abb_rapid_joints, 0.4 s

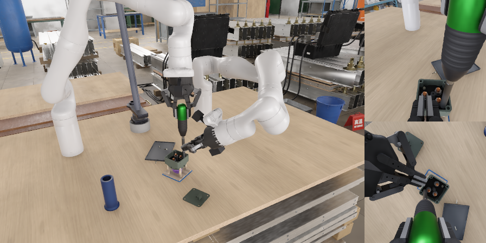R joints 56 31 20 77 -11 74 -67, 431 30 247, 0 0 -100, -52 -86 0, 32. L joints -3 81 -68 48 14 99 108, 484 22 140, -72 -44 -54, -52 86 -1, 2. Camera 1184 -330 605, -82 39 -43, 45 89 -3
T_ROB_R: MoveAbsJ [56.0,31.3,20.2,76.7,-10.7,73.8,-66.5], vmax, fine, tool0;
T_ROB_R: g_MoveTo 32.3;
T_ROB_L: MoveAbsJ [-3.3,81.2,-67.9,48.2,14.4,98.8,108.5], vmax, fine, tool0;
T_ROB_L: g_MoveTo 2.0;

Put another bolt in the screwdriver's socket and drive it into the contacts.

T_ROB_R: MoveAbsJ [55.8,31.7,20.1,76.7,-10.9,73.8,-66.4], vmax, fine, tool0;
T_ROB_R: g_MoveTo 0.4;
T_ROB_L: g_MoveTo 6.0;
